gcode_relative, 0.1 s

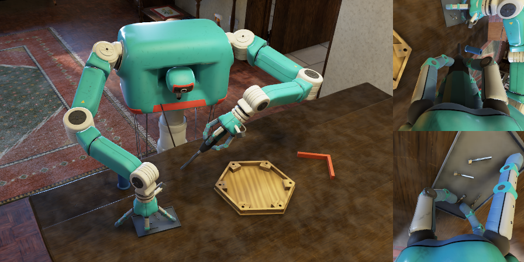R 544 -226 5, 1 0 -100, 99 -12 1, 11, tips 0 -13 111, 92 0 112, 0 12 111, -96 0 109. L 434 23 226, -1 -70 -71, 65 -55 53, 26, tips 0 20 121, 19 0 122, 0 -20 122, -20 0 122. Base. Camera 1527 -386 1104, -77 25 -58, 28 96 4

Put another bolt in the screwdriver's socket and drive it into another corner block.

T1 G91 G1 X0.0 Y-0.1 Z-1.1 A0.0 B0.0 C0.0 S11.3
T2 G91 G1 X0.0 Y0.0 Z0.0 A0.0 B0.0 C0.0 S11.3
